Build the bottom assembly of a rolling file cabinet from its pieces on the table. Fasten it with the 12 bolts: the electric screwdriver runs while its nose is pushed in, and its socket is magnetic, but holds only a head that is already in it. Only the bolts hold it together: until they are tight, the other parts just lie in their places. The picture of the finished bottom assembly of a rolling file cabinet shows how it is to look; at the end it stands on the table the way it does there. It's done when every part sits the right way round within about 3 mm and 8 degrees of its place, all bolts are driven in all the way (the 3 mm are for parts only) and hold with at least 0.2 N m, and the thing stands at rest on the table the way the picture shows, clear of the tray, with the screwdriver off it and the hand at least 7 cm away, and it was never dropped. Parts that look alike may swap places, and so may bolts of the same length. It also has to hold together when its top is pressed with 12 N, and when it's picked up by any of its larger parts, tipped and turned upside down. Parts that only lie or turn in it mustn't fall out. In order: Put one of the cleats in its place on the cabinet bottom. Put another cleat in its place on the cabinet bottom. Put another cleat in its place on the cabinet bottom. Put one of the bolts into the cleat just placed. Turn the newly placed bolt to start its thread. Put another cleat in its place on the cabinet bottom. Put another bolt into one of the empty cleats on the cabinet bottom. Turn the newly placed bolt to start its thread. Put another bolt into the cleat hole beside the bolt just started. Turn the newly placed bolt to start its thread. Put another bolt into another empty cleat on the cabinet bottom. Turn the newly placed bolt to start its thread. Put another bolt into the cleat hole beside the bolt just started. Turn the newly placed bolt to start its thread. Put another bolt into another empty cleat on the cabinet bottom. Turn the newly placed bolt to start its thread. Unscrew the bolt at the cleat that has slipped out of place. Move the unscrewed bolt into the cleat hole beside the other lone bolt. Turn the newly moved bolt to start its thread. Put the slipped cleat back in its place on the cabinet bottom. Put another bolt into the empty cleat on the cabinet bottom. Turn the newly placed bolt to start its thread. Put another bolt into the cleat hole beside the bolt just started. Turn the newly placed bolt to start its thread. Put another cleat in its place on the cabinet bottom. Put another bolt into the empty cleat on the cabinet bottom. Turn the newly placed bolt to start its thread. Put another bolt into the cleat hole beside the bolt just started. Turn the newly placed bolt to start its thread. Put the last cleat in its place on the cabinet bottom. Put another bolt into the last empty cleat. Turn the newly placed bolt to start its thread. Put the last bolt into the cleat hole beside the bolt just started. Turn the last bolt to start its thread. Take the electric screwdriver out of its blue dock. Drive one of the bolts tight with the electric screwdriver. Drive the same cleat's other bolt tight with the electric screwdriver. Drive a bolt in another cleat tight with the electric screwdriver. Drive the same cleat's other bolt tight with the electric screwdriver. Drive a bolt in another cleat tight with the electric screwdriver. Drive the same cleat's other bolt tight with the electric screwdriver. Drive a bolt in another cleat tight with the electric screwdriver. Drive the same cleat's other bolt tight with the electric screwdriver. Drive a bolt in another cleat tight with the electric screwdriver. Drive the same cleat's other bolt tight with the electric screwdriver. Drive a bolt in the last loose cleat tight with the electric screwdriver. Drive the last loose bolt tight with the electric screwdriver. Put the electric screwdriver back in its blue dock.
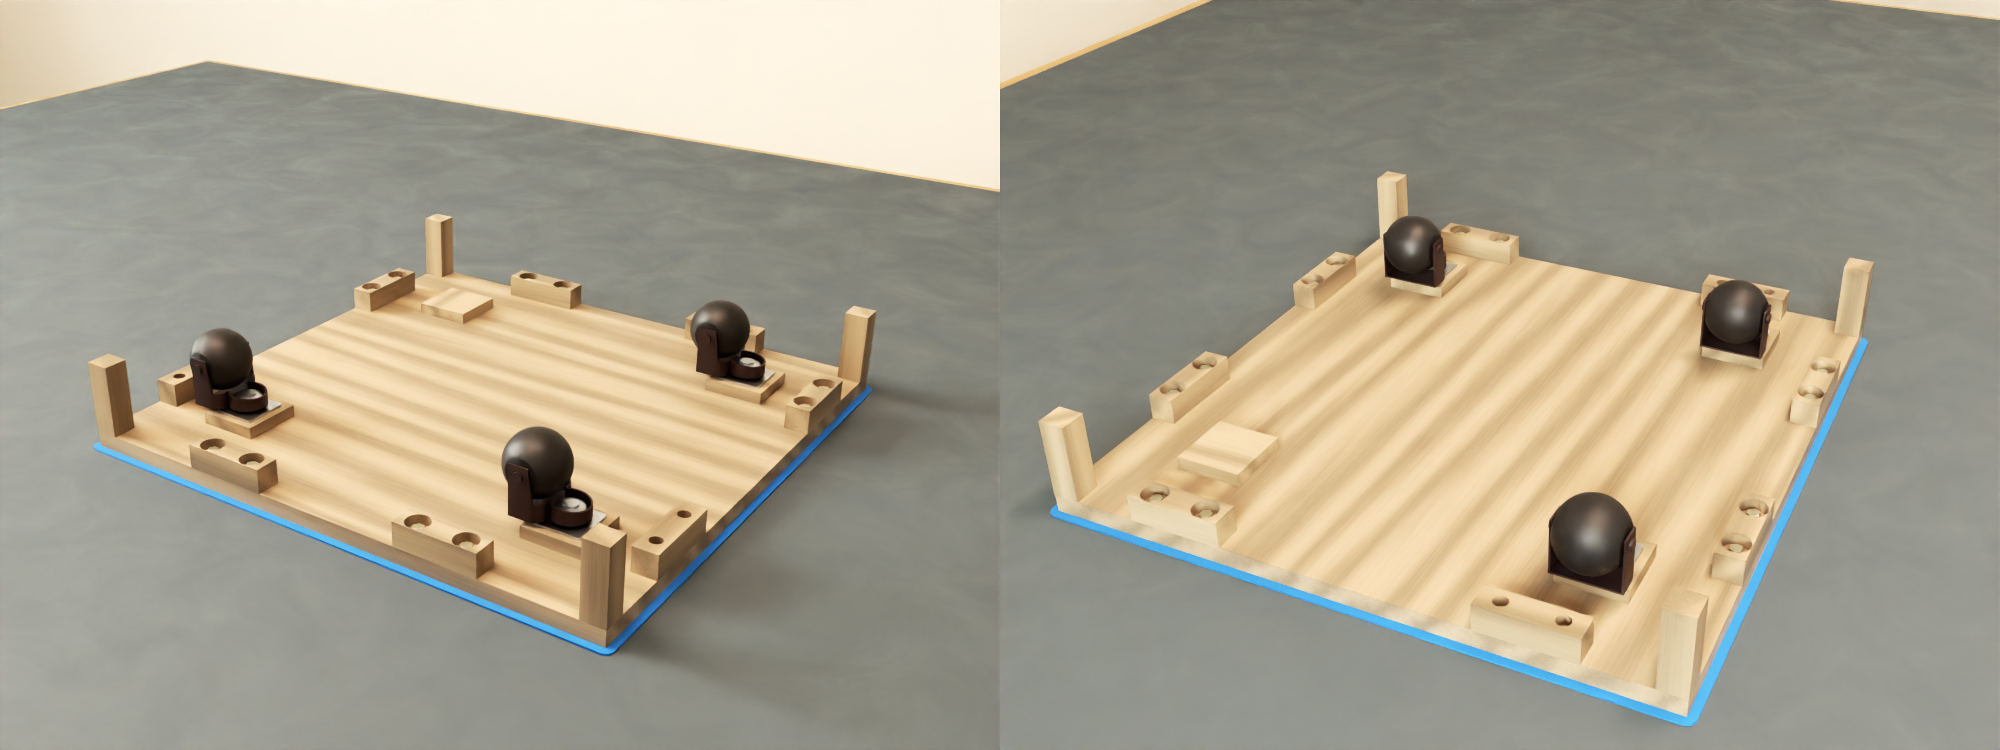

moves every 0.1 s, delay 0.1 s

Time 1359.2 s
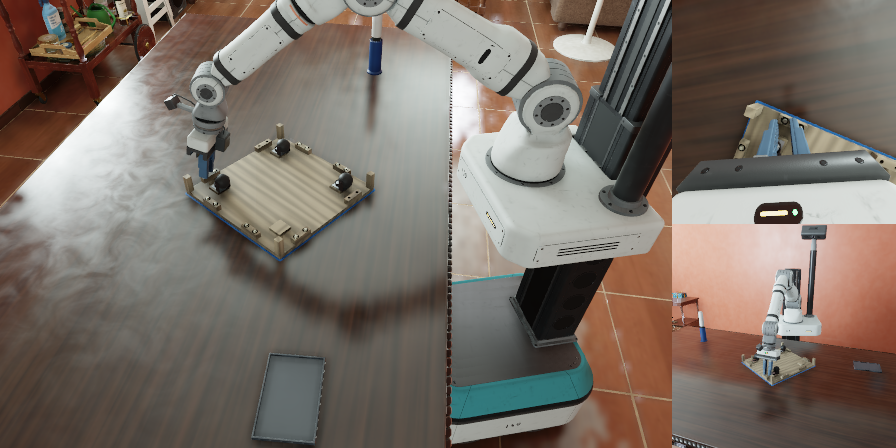C543 R427686491481598502522503597016e516576484

R499499501499489491500
R499499501500491492500
R499500501500493493500
R499499501500494494500
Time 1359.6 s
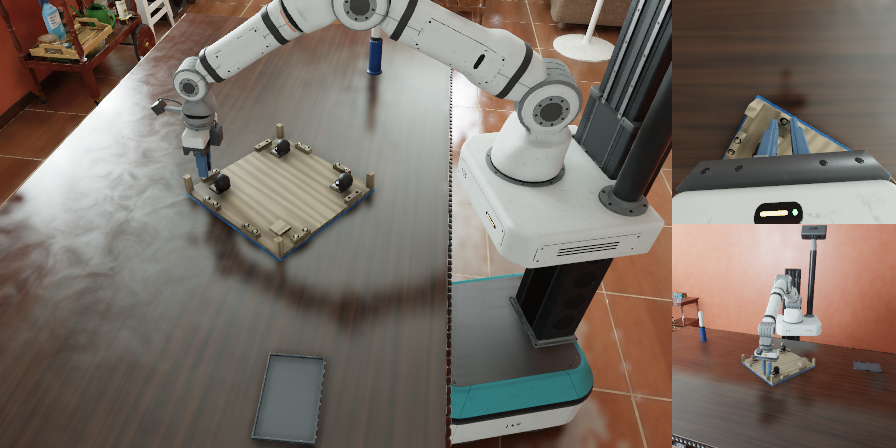C543 R427685492495600499506501600016e512584485

R500499501500495496500
R500500500501496498500
R500500500501489499500
R500500499500477499500
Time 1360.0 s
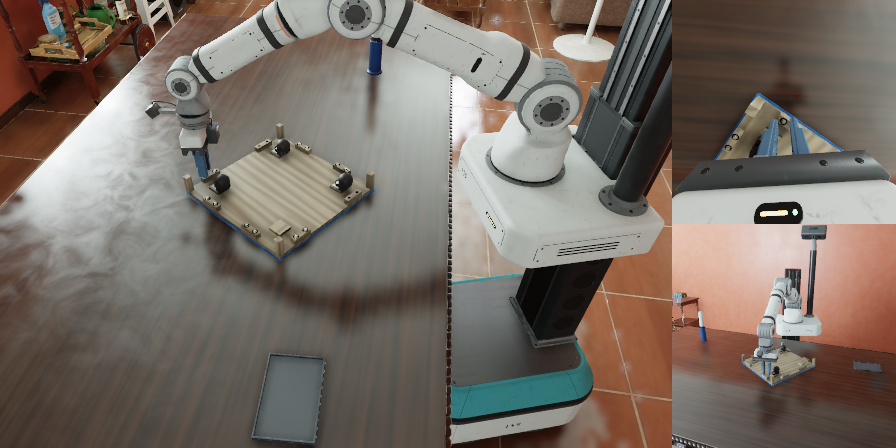C543 R427685492499600500499500600016e511587485

R500500500500469500500
R500499500500468500500
R501499500500477500500
R501500500500490500500
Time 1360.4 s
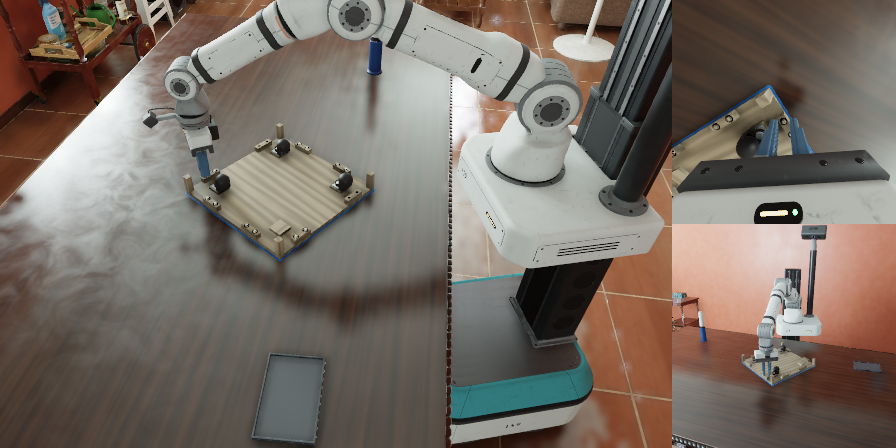C543 R427685492500600500456501590016e510587485

hold
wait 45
R500500501500500500494
R499501501
R499501501500500500494
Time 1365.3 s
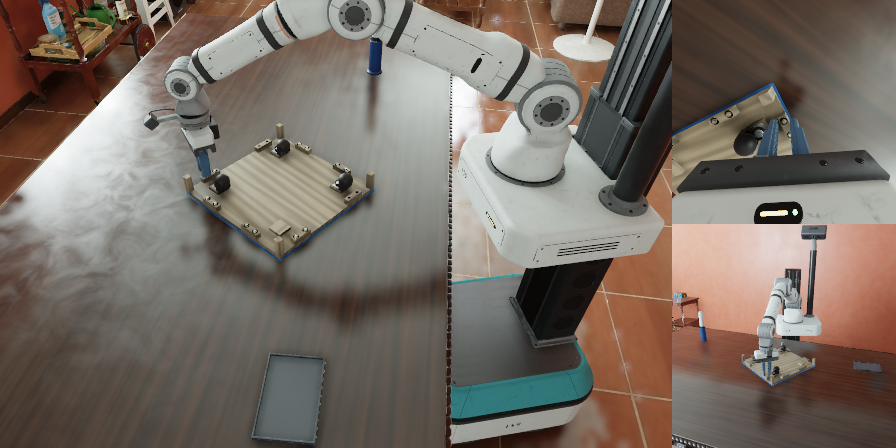C543 R427686492500600500454500589013e510587485

R500502501500500500497
hold
R500502500500500500497
R500501500500500500497
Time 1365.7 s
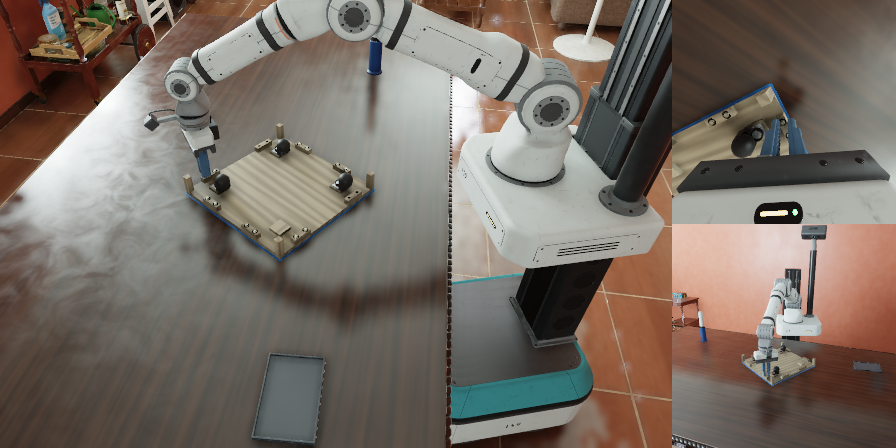C543 R427686493500600500454500589004e510588485

R500501500
R500501500
R500502500
R500502500
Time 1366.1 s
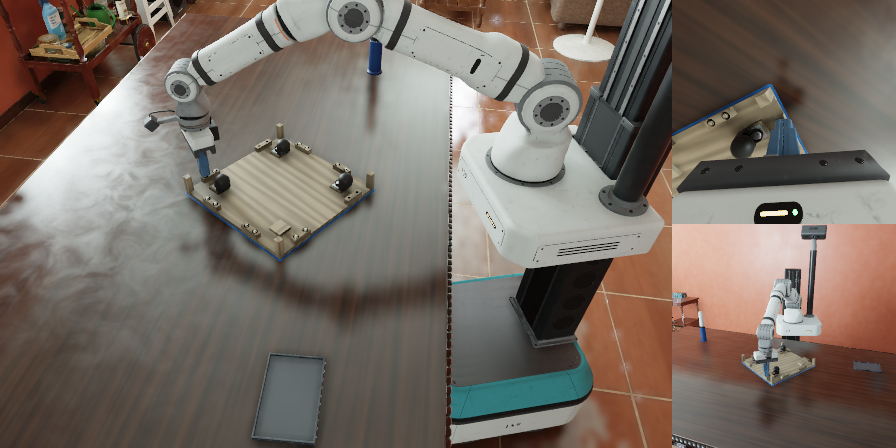C543 R426687493500600500454500589000e510588485

hold
R501502500
R500500500
hold
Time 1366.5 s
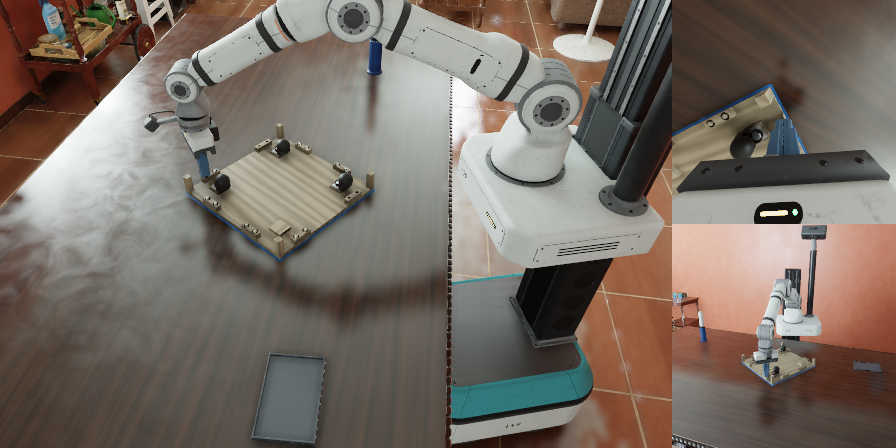C543 R426687493500600500454500589000e510588485

R500500500
hold
hold
hold
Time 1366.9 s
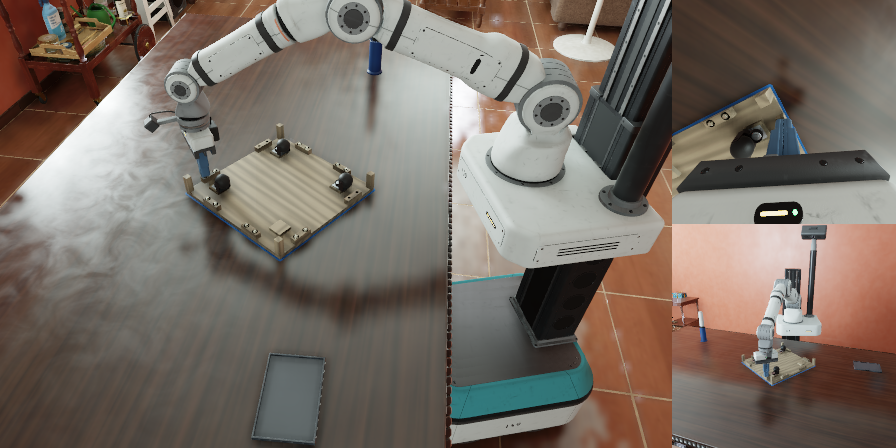C543 R426687493500600500454500589000e510588485

hold
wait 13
R501501500
R501502499
R501502498500498500500
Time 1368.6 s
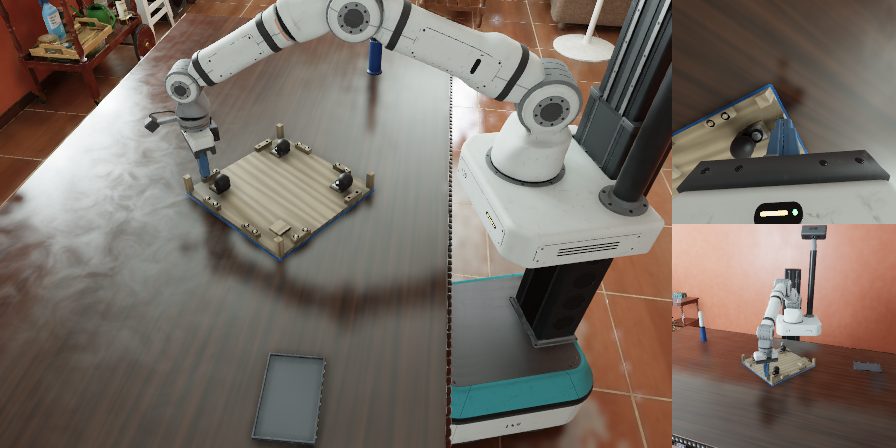C543 R427687493500600500454500589000e510588485

R500502498500482500500
R500502499500462500500
R500502500500450500500
R501502500500447500500
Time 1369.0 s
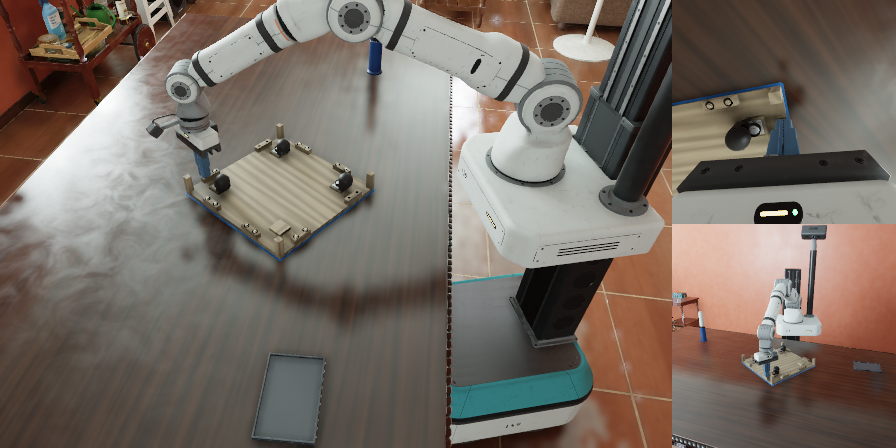C543 R426687492500600500426500567000e510588485

R501502500500446500500
R501502500500446500500
R500502500500446500500
R500502500500446500500
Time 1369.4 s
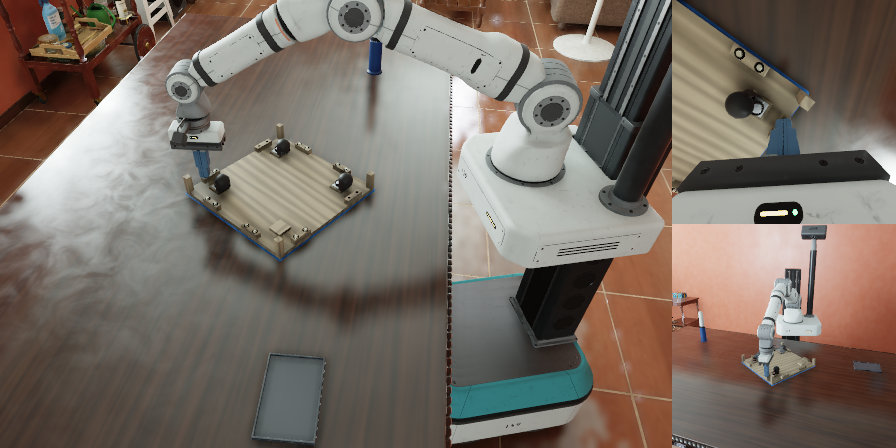C543 R426687492500600500401500484000e510588485

R501502500500447500500
R501502500500447500500
R501502501500446500500
R500502501501447500500
